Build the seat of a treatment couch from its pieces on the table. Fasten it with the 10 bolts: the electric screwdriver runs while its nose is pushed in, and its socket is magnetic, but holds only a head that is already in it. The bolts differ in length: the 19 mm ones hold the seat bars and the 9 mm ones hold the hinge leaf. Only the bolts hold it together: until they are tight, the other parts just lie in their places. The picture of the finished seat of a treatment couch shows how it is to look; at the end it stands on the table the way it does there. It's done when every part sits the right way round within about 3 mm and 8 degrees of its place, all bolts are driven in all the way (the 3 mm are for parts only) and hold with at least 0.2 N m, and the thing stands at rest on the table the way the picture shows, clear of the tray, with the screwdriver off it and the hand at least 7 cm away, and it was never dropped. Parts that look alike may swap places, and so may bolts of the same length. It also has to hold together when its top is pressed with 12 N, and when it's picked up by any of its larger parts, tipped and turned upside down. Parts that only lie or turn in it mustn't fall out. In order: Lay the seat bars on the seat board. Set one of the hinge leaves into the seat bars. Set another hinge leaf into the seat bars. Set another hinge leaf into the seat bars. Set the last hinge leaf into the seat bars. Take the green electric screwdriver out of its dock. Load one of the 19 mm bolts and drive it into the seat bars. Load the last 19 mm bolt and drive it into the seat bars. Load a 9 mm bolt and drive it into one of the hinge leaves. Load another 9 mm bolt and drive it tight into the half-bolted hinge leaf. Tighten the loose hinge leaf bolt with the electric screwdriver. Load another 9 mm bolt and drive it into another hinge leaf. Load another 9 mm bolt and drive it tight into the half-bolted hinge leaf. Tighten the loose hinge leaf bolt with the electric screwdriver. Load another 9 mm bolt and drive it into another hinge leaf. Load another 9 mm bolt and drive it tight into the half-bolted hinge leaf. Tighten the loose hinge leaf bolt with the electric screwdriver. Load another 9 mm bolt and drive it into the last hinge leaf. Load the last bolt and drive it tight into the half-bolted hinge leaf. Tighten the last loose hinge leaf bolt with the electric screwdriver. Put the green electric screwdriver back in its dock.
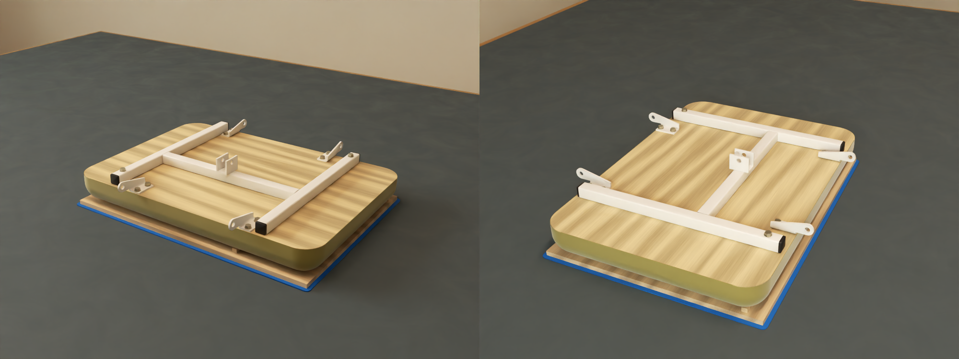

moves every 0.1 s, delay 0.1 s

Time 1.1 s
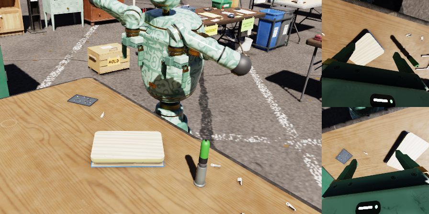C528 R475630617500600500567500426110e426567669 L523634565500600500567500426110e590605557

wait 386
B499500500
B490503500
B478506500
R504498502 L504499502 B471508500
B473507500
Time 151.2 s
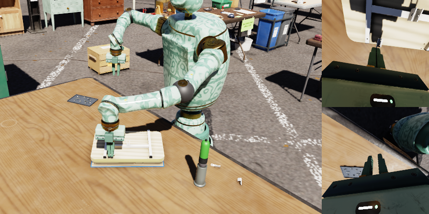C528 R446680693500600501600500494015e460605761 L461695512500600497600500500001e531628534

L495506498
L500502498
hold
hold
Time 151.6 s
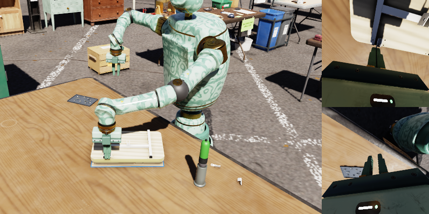C528 R446680693500600500600500494015e460605761 L459697511500600496600500505001e526629537

hold
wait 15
L501500500500499500500
L505502500
L509504500
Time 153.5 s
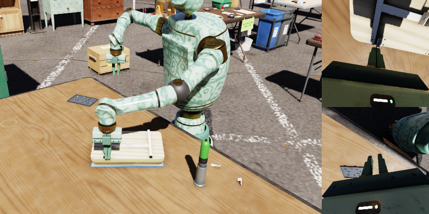C528 R446680693500600500600500494015e460605761 L459697511500600496600500506001e527629537

L509504501
L505503500
L502502500
hold
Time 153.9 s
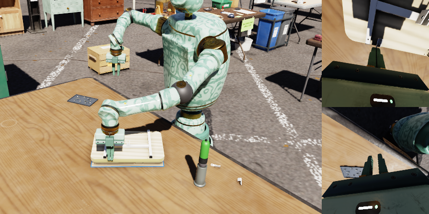C528 R446680693500600500600500494015e460605761 L462699511500600496600500506001e530630535

hold
L500500501
hold
L500501500500500501515
L501500500
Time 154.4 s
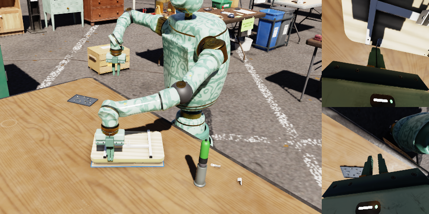C528 R446680693500600500600500494015e460605761 L462699511500600496600500506001e530630535

hold
hold
hold
hold
hold
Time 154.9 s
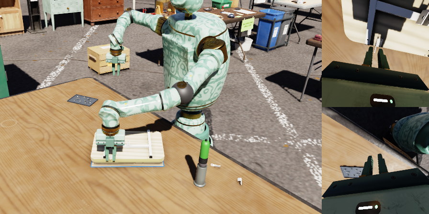C528 R446680693500600500600500494015e460605761 L462699511499600496600501506016e531631535

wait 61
L500494500
L501486500
L508484502500503500500
L520489506500508499500
L534495508500514499500
